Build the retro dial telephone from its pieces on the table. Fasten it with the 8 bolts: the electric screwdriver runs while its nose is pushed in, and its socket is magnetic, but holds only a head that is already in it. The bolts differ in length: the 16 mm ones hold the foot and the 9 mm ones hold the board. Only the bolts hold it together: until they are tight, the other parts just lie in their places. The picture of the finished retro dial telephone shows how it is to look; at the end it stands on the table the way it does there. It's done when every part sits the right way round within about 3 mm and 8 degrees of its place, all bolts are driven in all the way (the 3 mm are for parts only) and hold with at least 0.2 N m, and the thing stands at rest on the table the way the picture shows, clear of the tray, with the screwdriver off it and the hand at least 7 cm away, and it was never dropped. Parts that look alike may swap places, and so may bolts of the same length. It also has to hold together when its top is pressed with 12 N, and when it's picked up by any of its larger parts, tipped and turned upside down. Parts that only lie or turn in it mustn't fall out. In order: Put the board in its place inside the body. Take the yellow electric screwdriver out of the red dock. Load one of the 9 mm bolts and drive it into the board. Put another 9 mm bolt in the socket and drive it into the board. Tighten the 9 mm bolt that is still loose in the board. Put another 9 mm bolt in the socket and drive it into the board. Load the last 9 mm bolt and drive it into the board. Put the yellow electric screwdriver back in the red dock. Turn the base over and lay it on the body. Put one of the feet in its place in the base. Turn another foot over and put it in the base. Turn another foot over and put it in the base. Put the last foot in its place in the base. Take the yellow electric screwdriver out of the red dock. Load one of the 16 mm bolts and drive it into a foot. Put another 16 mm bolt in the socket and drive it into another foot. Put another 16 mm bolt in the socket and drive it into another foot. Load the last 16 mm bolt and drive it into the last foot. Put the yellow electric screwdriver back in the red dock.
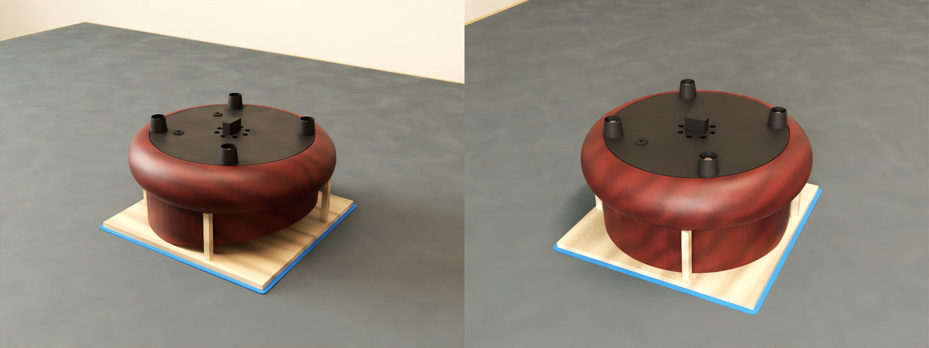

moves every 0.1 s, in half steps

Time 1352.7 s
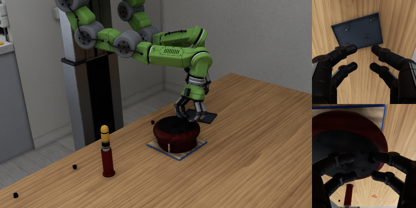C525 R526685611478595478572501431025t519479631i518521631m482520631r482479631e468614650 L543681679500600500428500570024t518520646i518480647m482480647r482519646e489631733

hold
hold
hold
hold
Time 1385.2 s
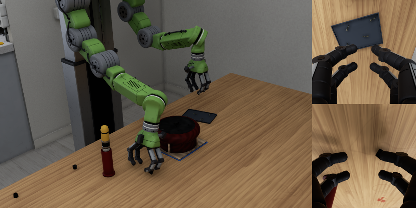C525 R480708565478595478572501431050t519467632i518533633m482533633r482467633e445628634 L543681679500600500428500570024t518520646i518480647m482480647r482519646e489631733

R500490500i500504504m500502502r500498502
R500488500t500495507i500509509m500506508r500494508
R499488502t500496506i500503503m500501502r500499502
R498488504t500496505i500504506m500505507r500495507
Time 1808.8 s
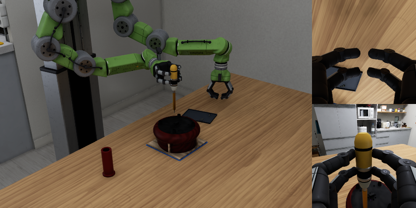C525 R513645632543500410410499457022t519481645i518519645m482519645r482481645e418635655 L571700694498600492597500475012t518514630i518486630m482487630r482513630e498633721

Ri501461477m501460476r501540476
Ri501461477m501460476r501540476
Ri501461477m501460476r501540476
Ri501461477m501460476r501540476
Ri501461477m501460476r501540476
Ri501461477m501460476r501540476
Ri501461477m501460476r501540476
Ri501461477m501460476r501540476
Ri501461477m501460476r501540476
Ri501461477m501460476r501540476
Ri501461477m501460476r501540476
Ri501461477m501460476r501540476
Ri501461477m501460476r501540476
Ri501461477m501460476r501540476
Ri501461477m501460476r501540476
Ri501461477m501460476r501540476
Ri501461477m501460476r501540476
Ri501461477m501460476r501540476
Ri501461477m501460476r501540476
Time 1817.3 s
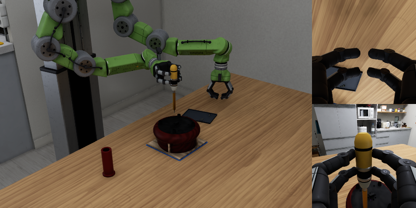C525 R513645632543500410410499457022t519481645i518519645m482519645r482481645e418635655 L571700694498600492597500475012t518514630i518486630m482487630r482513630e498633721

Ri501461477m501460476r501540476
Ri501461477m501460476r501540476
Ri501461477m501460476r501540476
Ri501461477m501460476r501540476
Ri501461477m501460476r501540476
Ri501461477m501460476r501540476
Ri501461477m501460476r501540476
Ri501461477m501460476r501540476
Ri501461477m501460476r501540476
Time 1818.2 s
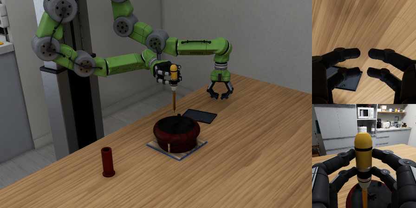C525 R513645632543500410410499457022t519481645i518519645m482519645r482481645e418635655 L571700694498600492597500475012t518514630i518486630m482487630r482513630e498633721

Ri501461477m501460476r501540476
Ri501461477m501460476r501540476
Ri501461477m501460476r501540476
Ri501461477m501460476r501540476
Ri501461477m501460476r501540476
Ri501461477m501460476r501540476
Ri501461477m501460476r501540476
Ri501461477m501460476r501540476
Ri501461477m501460476r501540476
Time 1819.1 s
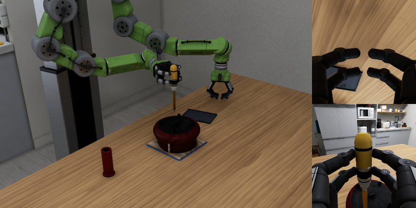C525 R513645632543500410410499457022t519481645i518519645m482519645r482481645e418635655 L571700694498600492597500475012t518514630i518486630m482487630r482513630e498633721

Ri501461477m501460476r501540476
Ri501461477m501460476r501540476
Ri501461477m501460476r501540476
Ri501461477m501460476r501540476
Ri501461477m501460476r501540476
Ri501461477m501460476r501540476
Ri501461477m501460476r501540476
Ri501461477m501460476r501540476
Ri501461477m501460476r501540476
Ri501461477m501460476r501540476
Ri501461477m501460476r501540476
Ri501461477m501460476r501540476
Ri501461477m501460476r501540476
Ri501461477m501460476r501540476
Ri501461477m501460476r501540476
Ri501461477m501460476r501540476
Ri501461477m501460476r501540476
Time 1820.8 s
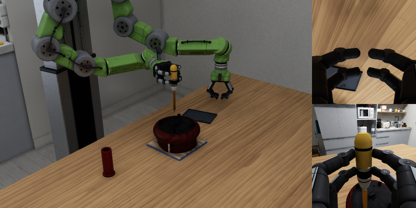C525 R513645632543500410410499457022t519481645i518519645m482519645r482481645e418635655 L571700694498600492597500475012t518514630i518486630m482487630r482513630e498633721

Ri501461477m501460476r501540476
Ri501461477m501460476r501540476
Ri501461477m501460476r501540476
Ri501461477m501460476r501540476
Ri501461477m501460476r501540476
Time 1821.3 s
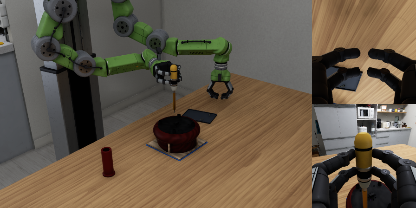C525 R513645632543500410410499457022t519481645i518519645m482519645r482481645e418635655 L571700694498600492597500475012t518514630i518486630m482487630r482513630e498633721

Ri501461477m501460476r501540476
Ri501461477m501460476r501540476
Ri501461477m501460476r501540476
Ri501461477m501460476r501540476
Ri501461477m501460476r501540476
Ri501461477m501460476r501540476
Ri501461477m501460476r501540476
Ri501461477m501460476r501540476
Ri501461477m501460476r501540476
Ri501461477m501460476r501540476
Ri501461477m501460476r501540476
Ri501461477m501460476r501540476
Ri501461477m501460476r501540476
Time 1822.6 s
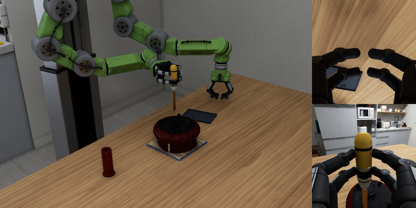C525 R513645632543500410410499457022t519481645i518519645m482519645r482481645e418635655 L571700694498600492597500475012t518514630i518486630m482487630r482513630e498633721

Ri501461477m501460476r501540476
Ri501461477m501460476r501540476
Ri501461477m501460476r501540476
R498498499i501461477m501460476r501540476
R503498499i501461477m501460476r501540476
R507500499i501461477m501460476r501540476
R510500498i501461477m501460476r501540476
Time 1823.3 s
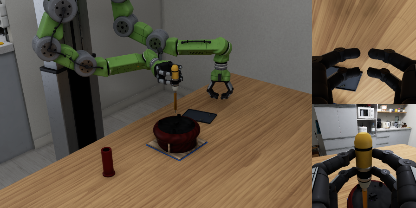C525 R515645632543500410410499457022t519481645i518519645m482519645r482481645e419635656 L571700694498600492597500475012t518514630i518486630m482487630r482513630e498633721

R512502499i501461477m501460476r501540476
R513502499i501461477m501460476r501540476
R511502500i501461477m501460476r501540476
R504504500i501461477m501460476r501540476
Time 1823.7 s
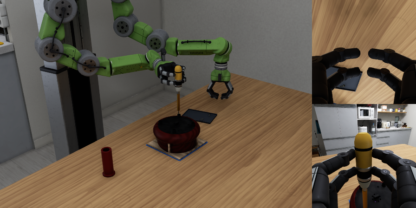C525 R518646632543499410410499457022t519481645i518519645m482519645r482481645e421635657 L571700694498600492597500475012t518514630i518486630m482487630r482513630e498633721

R500506500i501461477m501460476r501540476
R498506499i501461477m501460476r501540476
R497506501i501461477m501460476r501540476
R497504501i501461477m501460476r501540476
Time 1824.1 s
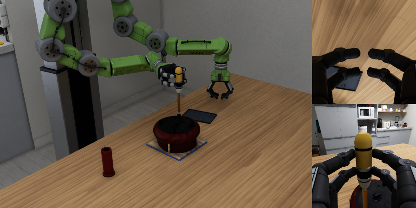C525 R518648632543499410410499457022t519481645i518519645m482519645r482481645e422635657 L571700694498600492597500475012t518514630i518486630m482487630r482513630e498633721

Ri501461477m501460476r501540476
R498500499i501461477m501460476r501540476
R496502498i501461477m501460476r501540476
Ri501461477m501460476r501540476
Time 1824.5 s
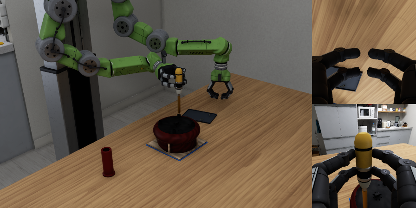C525 R518649632543500410410499457022t519481645i518519645m482519645r482481645e422635657 L571700694498600492597500475012t518514630i518486630m482487630r482513630e498633721

Ri501461477m501460476r501540476
R497498501i501461477m501460476r501540476
Ri501461477m501460476r501540476
Ri501461477m501460476r501540476
Ri501461477m501460476r501540476
Ri501461477m501460476r501540476
Ri501461477m501460476r501540476
Ri501461477m501460476r501540476
Ri501461477m501460476r501540476
Ri501461477m501460476r501540476
Ri501461477m501460476r501540476
Ri501461477m501460476r501540476
Ri501461477m501460476r501540476
Ri501461477m501460476r501540476
Ri501461477m501460476r501540476
R496498498i501461477m501460476r501540476
R495500498i501461477m501460476r501540476
Ri501461477m501460476r501540476
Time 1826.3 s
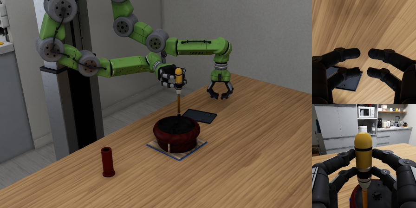C525 R518649632543500410410499457022t519481645i518519645m482519645r482481645e422635657 L571700694498600492597500475012t518514630i518486630m482487630r482513630e498633721

Ri501460477m501460476r501540476
Ri501460477m501460476r501540476
R497500501i501461477m501460476r501540476
Ri501461477m501460476r501540476
Ri501461477m501460476r501540476
R496500500i501461477m501460476r501540476
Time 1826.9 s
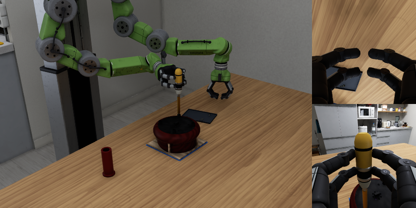C525 R518649632543500410410499457022t519481645i518519645m482519645r482481645e422635657 L571700694498600492597500475012t518514630i518486630m482487630r482513630e498633721

R496502500i501460477m501460476r501540476
Ri501460477m501460476r501540476
R498502499i501461477m501460476r501540476
Ri501461477m501460476r501540476
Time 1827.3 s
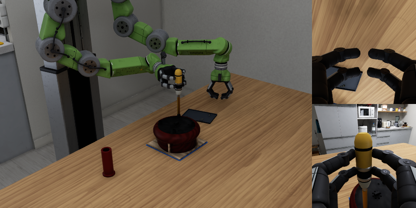C525 R518650632543500410410499457022t519481645i518519645m482519645r482481645e422636657 L571700694498600492597500475012t518514630i518486630m482487630r482513630e498633721

R496502500i501461477m501460476r501540476
Ri501461477m501460476r501540476
Ri501460477m501460476r501540476
R498502499i501460477m501460476r501540476
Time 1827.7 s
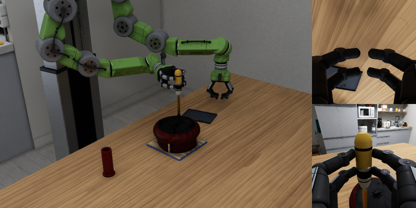C525 R518650632543499410410499457022t519481645i518519645m482519645r482481645e422636657 L571700694498600492597500475012t518514630i518486630m482487630r482513630e498633721

Ri501460477m501460476r501540476
Ri501461477m501460476r501540476
Ri501461477m501460476r501540476
Ri501461477m501460476r501540476
Ri501461477m501460476r501540476
Ri501461477m501460476r501540476
Ri501461477m501460476r501540476
Ri501461477m501460476r501540476
Ri501461477m501460476r501540476
Ri501461477m501460476r501540476
Ri501461477m501460476r501540476
Ri501461477m501460476r501540476
Ri501461477m501460476r501540476
Ri501461477m501460476r501540476
Ri501461477m501460476r501540476
Ri501461477m501460476r501540476
Ri501461477m501460476r501540476
Ri501461477m501460476r501540476
Ri501461477m501460476r501540476
Ri501461477m501460476r501540476
Ri501461477m501460476r501540476
Ri501461477m501460476r501540476
Ri501461477m501460476r501540476
Ri501461477m501460476r501540476
Ri501461477m501460476r501540476
Ri501461477m501460476r501540476
Ri501461477m501460476r501540476
Ri501461477m501460476r501540476
Ri501461477m501460476r501540476
Ri501461477m501460476r501540476
Ri501461477m501460476r501540476
Ri501461477m501460476r501540476
Ri501461477m501460476r501540476
Ri501461477m501460476r501540476
Ri501461477m501460476r501540476
Ri501461477m501460476r501540476
Ri501461477m501460476r501540476
Ri501461477m501460476r501540476
Ri501461477m501460476r501540476
Ri501461477m501460476r501540476
Ri501461477m501460476r501540476
Ri501461477m501460476r501540476
Ri501461477m501460476r501540476
Ri501461477m501460476r501540476
Ri501461477m501460476r501540476
Ri501461477m501460476r501540476
Ri501461477m501460476r501540476
Ri501461477m501460476r501540476
Ri501461477m501460476r501540476
Ri501461477m501460476r501540476
Ri501461477m501460476r501540476
Ri501461477m501460476r501540476
Ri501461477m501460476r501540476
Ri501461477m501460476r501540476
Ri501461477m501460476r501540476
Ri501461476m501460476r501540476
Ri501461476m501460476r501540476
Ri501461477m501460476r501540476
Ri501461477m501460476r501540476
Ri501461477m501460476r501540476
Ri501461477m501460476r501540476
Ri501461477m501460476r501540476
Ri501461477m501460476r501540476
Ri501461477m501460476r501540476
Ri501461477m501460476r501540476
Ri501461477m501460476r501540476
Ri501461477m501460476r501540476
Ri501461477m501460476r501540476
Ri501461477m501460476r501540476
Ri501461477m501460476r501540476
Ri501461477m501460476r501540476
Ri501461477m501460476r501540476
Ri501461477m501460476r501540476
Ri501461477m501460476r501540476
Ri501461477m501460476r501540476
Ri501461477m501460476r501540476
R496502498i501461477m501460476r501540476
R496504498i501461477m501460476r501540476
R496506498i501461477m501460476r501540476
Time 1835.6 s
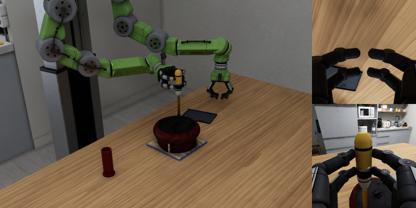C525 R518651632543499410410499457022t519481645i518519645m482519645r482481645e422636657 L571700694498600492597500475012t518514630i518486630m482487630r482513630e498633721

Ri501461477m501460476r501540476
R498506499t499528486i501461477m501460476r501540476
Ri501461477m501460476r501540476
R496506498i501461477m501460476r501540476
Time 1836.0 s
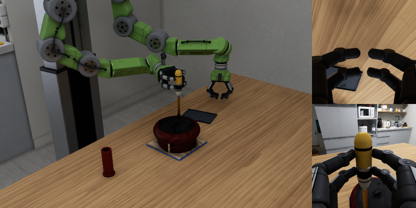C525 R518651632543499410410499457022t518481645i518519645m482519645r482481645e422636657 L571700694498600492597500475012t518514630i518486630m482487630r482513630e498633721

R496508498i501461477m501460476r501540476
Ri501461477m501460476r501540476
Ri501461477m501460476r501540476
Ri501461477m501460476r501540476
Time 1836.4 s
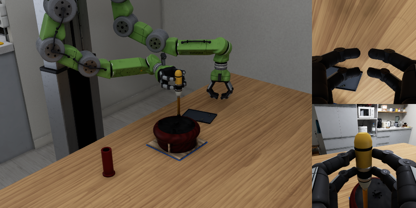C525 R518651632543499410410499457022t518481645i518519645m482519645r482481645e422636657 L571700694498600492597500475012t518514630i518486630m482487630r482513630e498633721

R496508498i501461477m501460476r501540476
Ri501461477m501460476r501540476
Ri501461477m501460476r501540476
Ri501461477m501460476r501540476
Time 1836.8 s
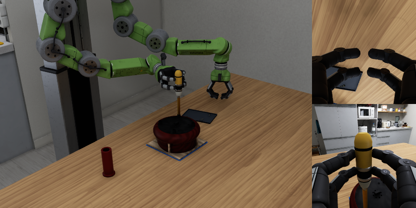C525 R518651632543499410410500457022t518481645i518519645m482519645r482481645e422636657 L571700694498600492597500475012t518514630i518486630m482487630r482513630e498633721

R496508498i501461477m501460476r501540476
Ri501461477m501460476r501540476
Ri501461477m501460476r501540476
Ri501461477m501460476r501540476
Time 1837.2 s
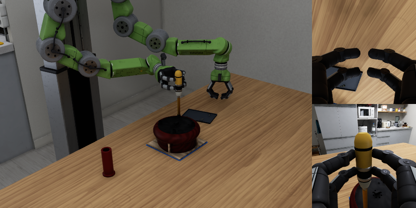C525 R518651632543499410410500457022t518481645i518519645m482519645r482481645e422636657 L571700694498600492597500475012t518514630i518486630m482487630r482513630e498633721

Ri501461477m501460476r501540476
Rt500528486i501461477m501460476r501540476
Ri501461477m501460476r501540476
Ri501461477m501460476r501540476
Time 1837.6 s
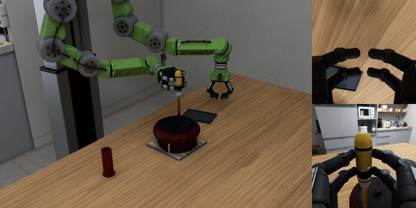C525 R518652632543499410410500457022t518481645i518519645m482519645r482481645e422636657 L571700694498600492597500475012t518514630i518486630m482487630r482513630e498633721

Ri501461477m501460476r501540476e498514499
Ri501461477m501460476r501540476
R496508498i501461477m501460476r501540476
R496506498i501461477m501460476r501540476
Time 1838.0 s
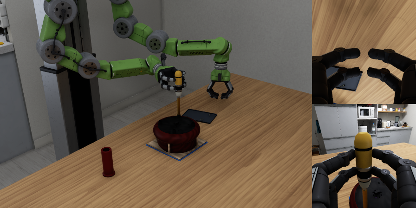C525 R518652632543499410410500457022t518481645i518519645m482519645r482481645e422638657 L571700694498600492597500475012t518514630i518486630m482487630r482513630e498634721

Ri501461477m501460476r501540476
Ri501461477m501460476r501540476
R498508499
hold
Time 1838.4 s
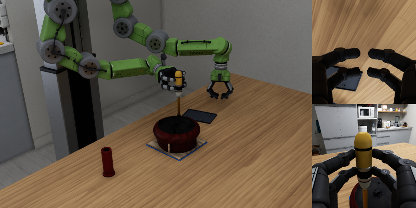C525 R518652632543499410410500457022t518481645i518519645m482519645r482481645e422638657 L571700694498600492597500475012t518514630i518486630m482487630r482513630e498634721

R496508498
hold
hold
R496508498
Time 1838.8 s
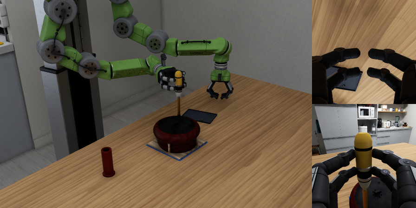C525 R518652632543499410410499457022t518481645i518519645m482519645r482481645e422638657 L571700694498600492597500475012t518514630i518486630m482487630r482513630e498634721

hold
R496508498
hold
hold
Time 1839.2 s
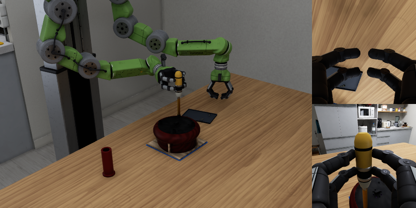C525 R518652632543499410410500457022t518481645i518519645m482519645r482481645e422638657 L571700694498600492597500475012t518514630i518486630m482487630r482513630e498634721

R496508498
hold
hold
hold
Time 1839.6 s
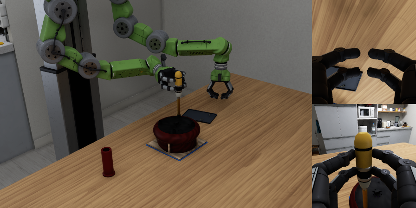C525 R518652632543499410410500457022t518481645i518519645m482519645r482481645e422638657 L571700694498600492597500475012t518514630i518486630m482487630r482513630e498634721

R496508498
hold
hold
hold
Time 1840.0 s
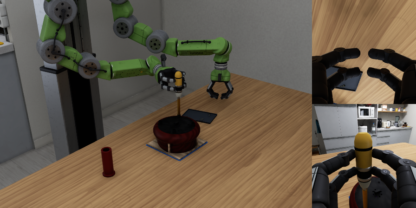C525 R518653632543499410410500457022t518481645i518519645m482519645r482481645e422638657 L571700694498600492597500475012t518514630i518486630m482487630r482513630e498634721

R496508498
hold
hold
hold
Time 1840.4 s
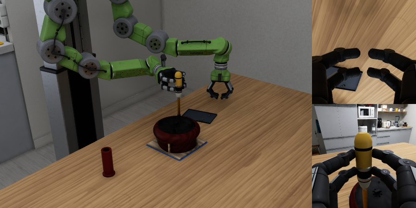C525 R518653632543499410410500457022t518481645i518519645m482519645r482481645e422638657 L571700694498600492597500475012t518514630i518486630m482487630r482513630e498634721

hold
R498508499
hold
R496508498
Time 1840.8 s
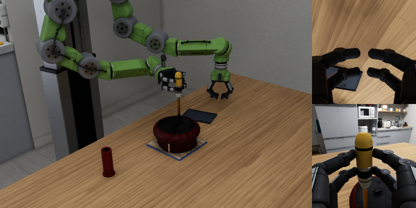C525 R518653632543499410410500457022t518482644i518521646m482521646r482482644e422638657 L571700694498600492597500475012t518514630i518486630m482487630r482513630e498634721

Rt500526488i500459475m500458474r500538478
Rt500523490i500456472m500456471r500536481
Ri500455471m500455470
Rr500535482 L498498499
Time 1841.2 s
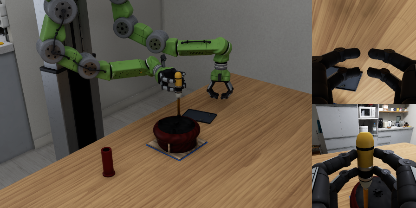C525 R518653632544499410410500456022t518484644i518522647m482521647r482483643e422638657 L571700695498600492597500475012t518514630i518486630m482487630r482513630e498634721

hold
hold
hold
Ri500455470r500535482
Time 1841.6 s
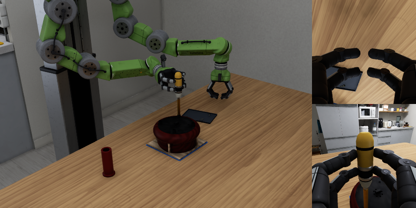C525 R518653632544499410410500456022t518483644i518521647m482521647r482483643e422638657 L571700695498600492597500475012t518514630i518486630m482487630r482513630e498634721

hold
Rt500526487i500458473m500458472r500538479
Rt500529485i500463477m500462476r500541476
Ri500464479m500463478
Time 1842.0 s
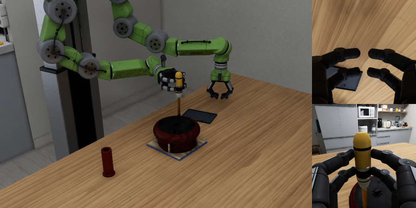C525 R518653632543499410410499457022t518479646i518517644m482518644r482480646e422638657 L571700694498600492597500475012t518514630i518486630m482487630r482513630e498634721

R498508499
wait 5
Ri500464480
hold
Rt501530485r500542475
hold
hold
hold
Rm500463479
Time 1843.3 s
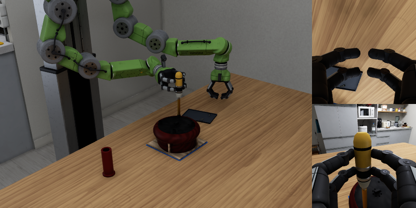C525 R518653632543499410410499457022t519479646i518517644m482518644r482480646e422638657 L571700694498600492597500475012t518514630i518486630m482487630r482513630e498634721

hold
hold
hold
hold
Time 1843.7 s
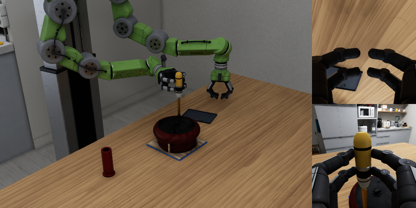C525 R518653632543499410410499457022t519479646i518518644m482518644r482480646e422638657 L571700694498600492597500475012t518514630i518486630m482487630r482513630e498634721

Rt500530484
Rr500542474
hold
hold
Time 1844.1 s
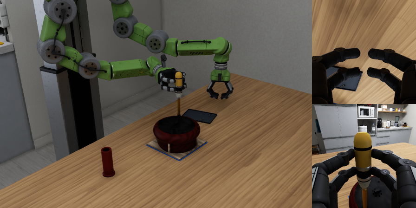C525 R518653632543499410410499457022t519480646i518518644m482518644r482480646e422638657 L571700694498600492597500475012t518514630i518486630m482487630r482513630e498634721

Rm500462478r500541475
hold
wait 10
Rm500462479
Ri500463480
